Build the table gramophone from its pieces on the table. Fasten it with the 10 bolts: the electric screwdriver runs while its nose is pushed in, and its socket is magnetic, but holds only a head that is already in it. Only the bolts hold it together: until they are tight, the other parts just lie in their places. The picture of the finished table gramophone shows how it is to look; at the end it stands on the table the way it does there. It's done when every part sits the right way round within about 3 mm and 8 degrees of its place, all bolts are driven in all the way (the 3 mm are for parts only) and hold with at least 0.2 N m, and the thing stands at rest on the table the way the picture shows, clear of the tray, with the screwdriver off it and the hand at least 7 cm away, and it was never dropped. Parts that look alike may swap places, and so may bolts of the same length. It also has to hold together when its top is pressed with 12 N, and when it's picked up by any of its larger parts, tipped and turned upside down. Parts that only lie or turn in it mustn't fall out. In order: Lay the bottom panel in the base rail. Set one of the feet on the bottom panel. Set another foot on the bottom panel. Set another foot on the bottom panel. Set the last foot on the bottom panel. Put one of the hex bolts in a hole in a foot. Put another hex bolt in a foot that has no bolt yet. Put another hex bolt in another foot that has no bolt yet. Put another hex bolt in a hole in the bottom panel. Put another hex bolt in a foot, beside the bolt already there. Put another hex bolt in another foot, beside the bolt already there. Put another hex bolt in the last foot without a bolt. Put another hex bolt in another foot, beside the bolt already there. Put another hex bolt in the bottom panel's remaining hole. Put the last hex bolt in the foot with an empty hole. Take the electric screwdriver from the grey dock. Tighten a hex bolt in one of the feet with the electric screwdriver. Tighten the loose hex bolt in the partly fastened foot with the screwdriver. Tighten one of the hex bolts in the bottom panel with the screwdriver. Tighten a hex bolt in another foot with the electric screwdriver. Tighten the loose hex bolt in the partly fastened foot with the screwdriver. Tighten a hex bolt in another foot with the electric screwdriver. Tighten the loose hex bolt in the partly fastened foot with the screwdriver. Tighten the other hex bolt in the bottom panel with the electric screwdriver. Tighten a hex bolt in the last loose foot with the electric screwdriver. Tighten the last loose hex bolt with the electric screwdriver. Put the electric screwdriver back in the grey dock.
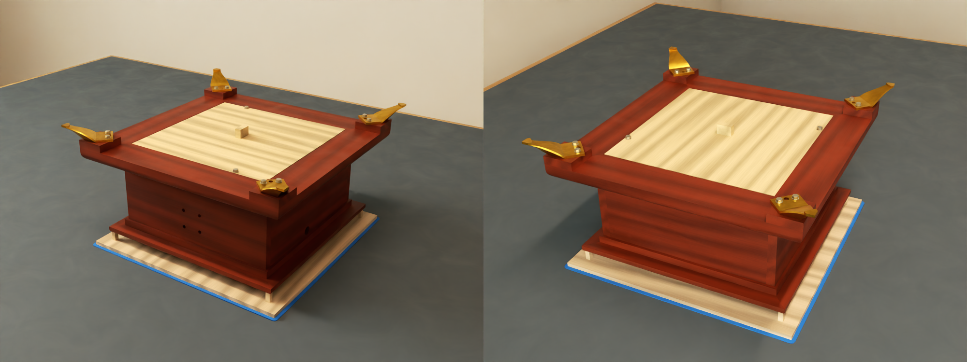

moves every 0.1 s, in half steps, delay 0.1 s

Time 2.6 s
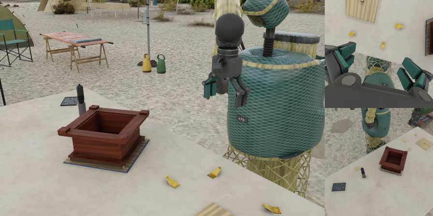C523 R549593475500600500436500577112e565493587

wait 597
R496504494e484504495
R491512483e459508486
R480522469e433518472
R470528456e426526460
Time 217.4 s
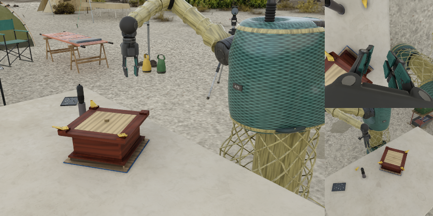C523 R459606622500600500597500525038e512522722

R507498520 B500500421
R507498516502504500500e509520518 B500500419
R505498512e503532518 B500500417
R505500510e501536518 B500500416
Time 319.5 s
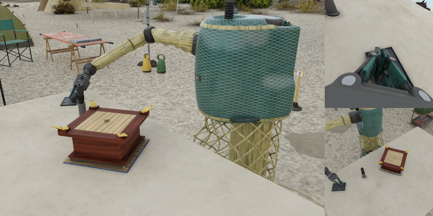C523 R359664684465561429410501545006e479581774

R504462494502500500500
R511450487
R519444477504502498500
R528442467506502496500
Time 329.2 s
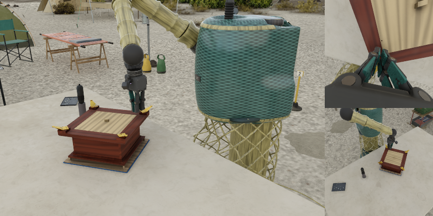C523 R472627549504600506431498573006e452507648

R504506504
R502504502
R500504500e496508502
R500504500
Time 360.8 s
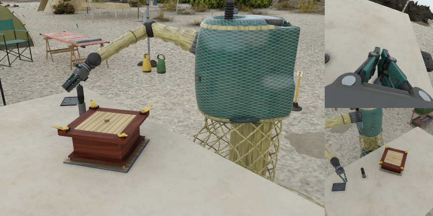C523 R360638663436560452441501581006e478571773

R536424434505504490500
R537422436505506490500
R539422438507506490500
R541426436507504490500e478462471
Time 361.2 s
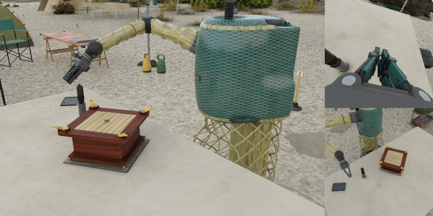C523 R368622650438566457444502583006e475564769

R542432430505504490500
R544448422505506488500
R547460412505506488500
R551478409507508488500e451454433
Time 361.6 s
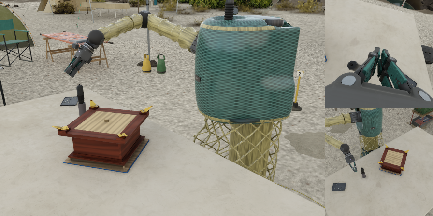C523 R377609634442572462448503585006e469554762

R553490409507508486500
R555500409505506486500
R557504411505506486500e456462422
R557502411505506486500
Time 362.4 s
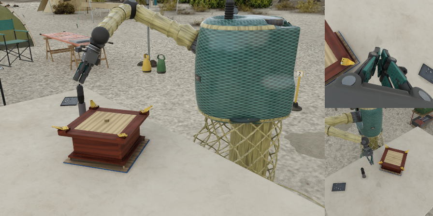C523 R399608596454585474459506591006e450536729

R555506413505506488500
R555506415503506486500e475482407
R555504415503506486500
R555506415503506486500e479488407
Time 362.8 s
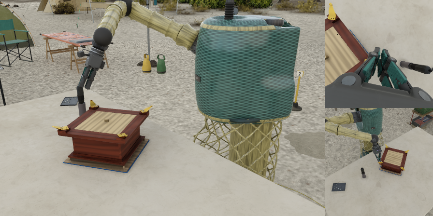C523 R411609577462590478464507593006e444531708

R553504413503506486500
R551506413503506486500e485496405
R549506412503506488500
R547508412501506488500e491504407
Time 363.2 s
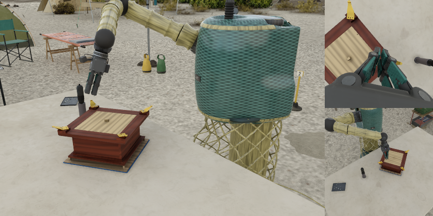C523 R421611558470594483470508595006e440528687

R549508412501506486500
R553510415501506486500e497510410
R553506415501506486500
R555506415501506486500e503514412
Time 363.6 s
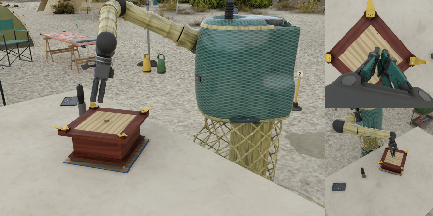C523 R432613539479597485475510596006e438529667

R555506415501506486500e503518412
R555510415501506486500
R552508417501506488500e511518414
R552510417499506488500
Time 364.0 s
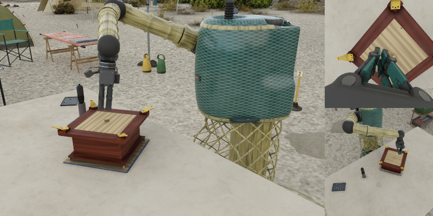C523 R443614520489599487481511598006e439531647

R550514419499506488500e512528421
R546522426499506488500
R535536444499504490500e507534442
R522540463498502494500
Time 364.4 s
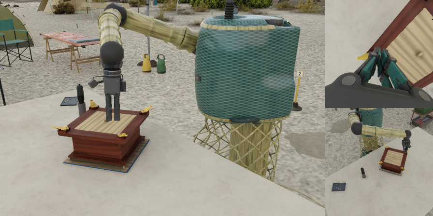C523 R453618503497599487486512598006e441537629

R509536484
R502526496e496518494
R502512500500500500500
hold
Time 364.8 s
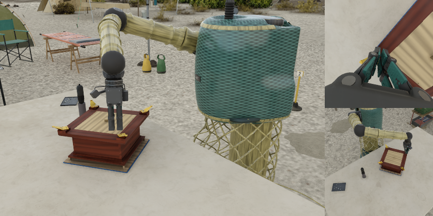C523 R455625500499599487487513598006e442542624

hold
hold
hold
hold
R500500500
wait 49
R504506502
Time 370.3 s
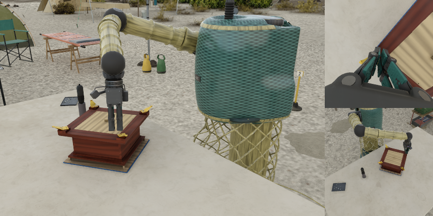C523 R455625500499599487487513598006e441543624

R508510502500502502500
R508510500
R506506498
R504506500
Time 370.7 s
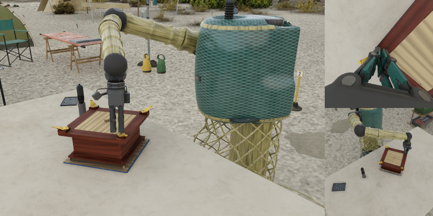C523 R457627500498599487488513598006e442542623

R502504500
R500502500
R500504500
R502504500
hold
R500506500503500490500
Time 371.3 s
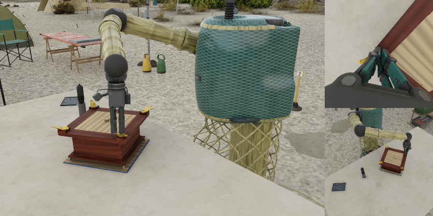C523 R457628500498599487488513598006e442542623

R498508500503500482500e486540505
R496508500501500476500
R496506500501500476500
R496508498501500478500
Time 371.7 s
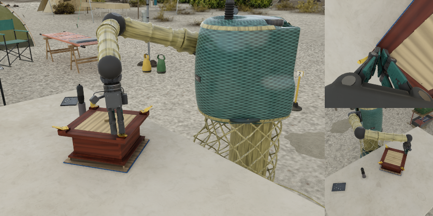C523 R457629500510599488489513599006e439549624

R496508498501500480500
R498508500501500486500
hold
hold
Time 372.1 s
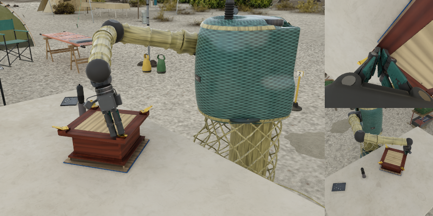C523 R456630500524596489491514599006e437556625

R500498500
hold
hold
hold
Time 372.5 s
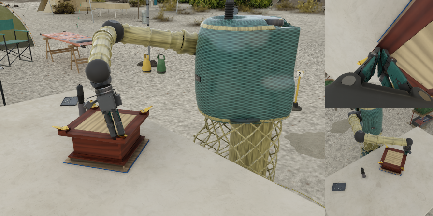C523 R456630500524596489491514599006e437556625

hold
hold
hold
hold
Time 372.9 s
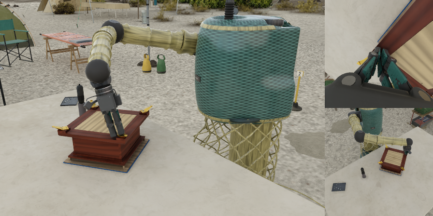C523 R456630500524596489491514599006e437556625

hold
hold
hold
hold
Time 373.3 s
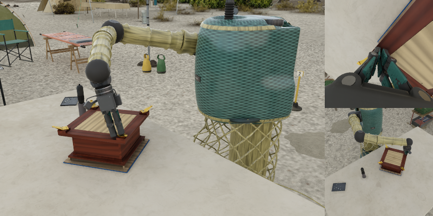C523 R456630500524596489491514599006e437556625

hold
hold
hold
hold
hold
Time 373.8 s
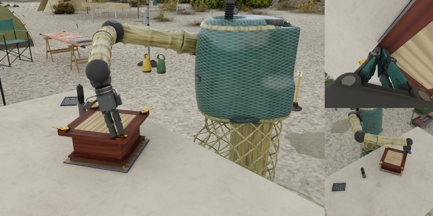C523 R456630500524596489491514599006e437556625

hold
hold
hold
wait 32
R500500500500500500515
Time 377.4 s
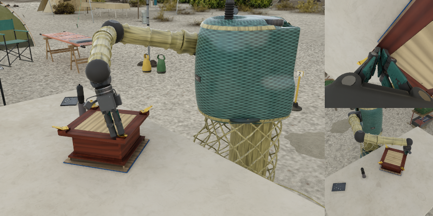C523 R456630500524596489491514599006e437556625

R500500500500500500506
hold
hold
hold
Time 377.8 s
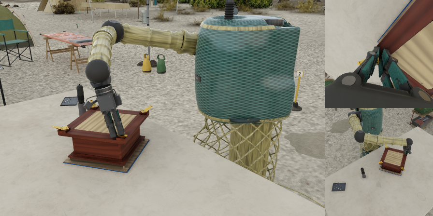C523 R456630500524596489491514599012e437556625

hold
hold
hold
hold
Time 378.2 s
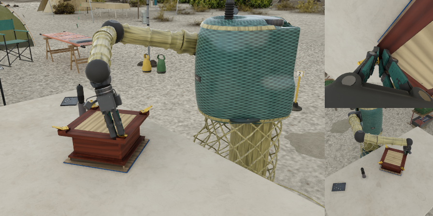C523 R456630500524596489491514599012e437556625

hold
hold
hold
hold
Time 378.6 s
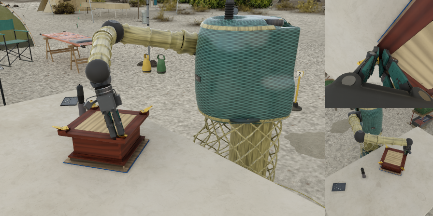C523 R456630500524596489491514599012e437556625

hold
hold
hold
hold
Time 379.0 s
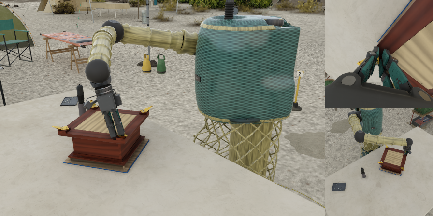C523 R456630500524596489491514599012e437556625

hold
hold
hold
hold
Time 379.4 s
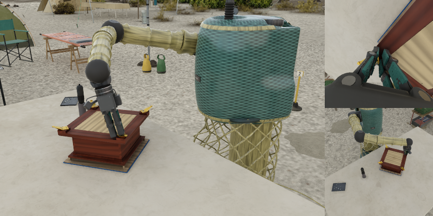C523 R456630500524596489491514599012e437556625

hold
hold
hold
hold
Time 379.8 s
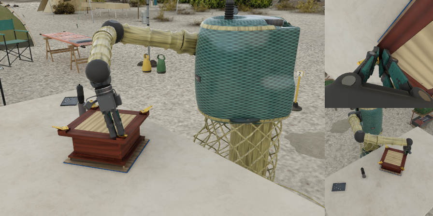C523 R456630500524596489491514599012e437556625

hold
hold
hold
hold
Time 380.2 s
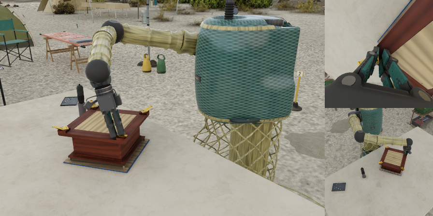C523 R456630500524596489491514599012e437556625

hold
hold
hold
hold
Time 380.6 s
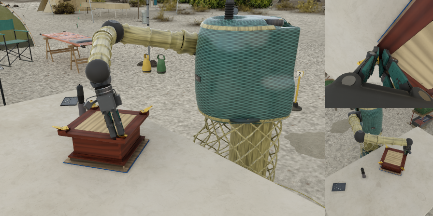C523 R456630500524596489491514599012e437556625

hold
hold
hold
hold
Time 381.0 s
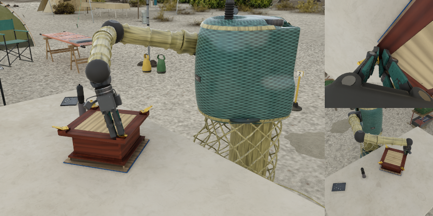C523 R456630500524596489491514599012e437556625

hold
hold
hold
hold
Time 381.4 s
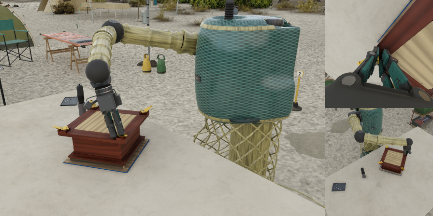C523 R456630500524596489491514599012e437556625

hold
hold
hold
hold
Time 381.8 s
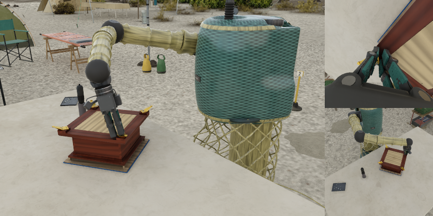C523 R456630500524596489491514599012e437556625

hold
hold
hold
hold
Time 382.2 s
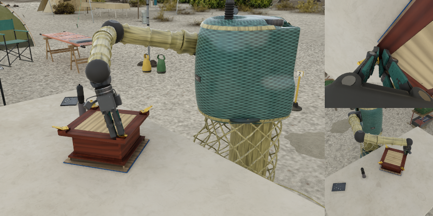C523 R456630500524596489491514599012e437556625

hold
hold
hold
hold
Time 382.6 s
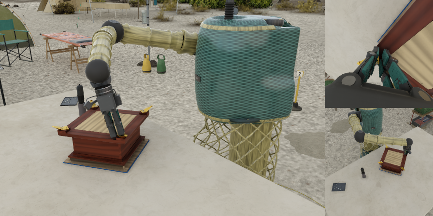C523 R456630500524596489491514599012e437556625

hold
hold
hold
hold
hold
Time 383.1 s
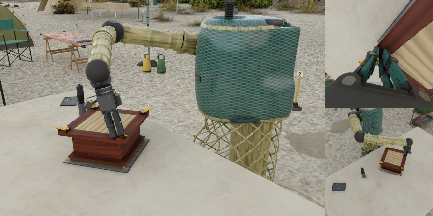C523 R456630500524596489491514599012e437556625

hold
hold
hold
hold
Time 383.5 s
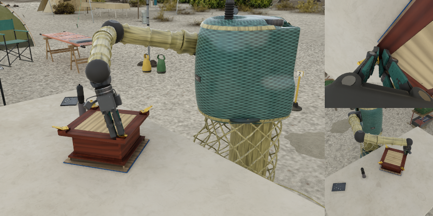C523 R456630500524596489491514599012e437556625

hold
hold
hold
hold
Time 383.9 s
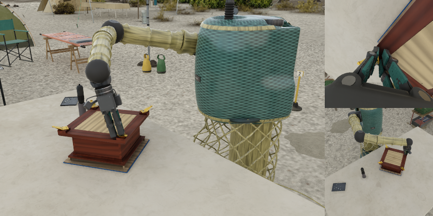C523 R456630500524596489491514599012e437556625

hold
hold
hold
hold
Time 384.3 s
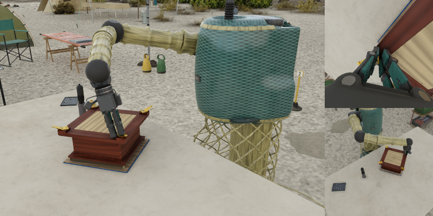C523 R456630500524596489491514599012e437556625

hold
hold
hold
hold
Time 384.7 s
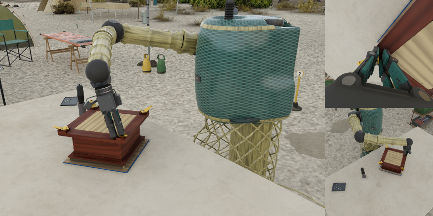C523 R456630500524596489491514599012e437556625

hold
hold
hold
hold
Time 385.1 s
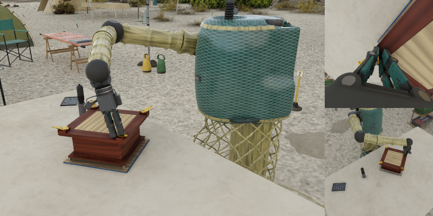C523 R456630500524596489491514599012e437556625

hold
hold
hold
hold
